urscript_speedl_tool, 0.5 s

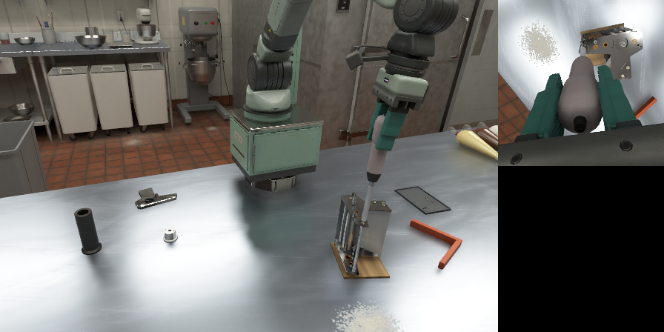R 251 230 590, -14 99 0, -3 -1 100, 35. Camera 579, 1 44 90, 100 -1 0

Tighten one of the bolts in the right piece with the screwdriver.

speedl(in_tool([0.001, 0.001, 0.004, 0.00, 0.00, 0.00]), a=5)
rq_move(255)
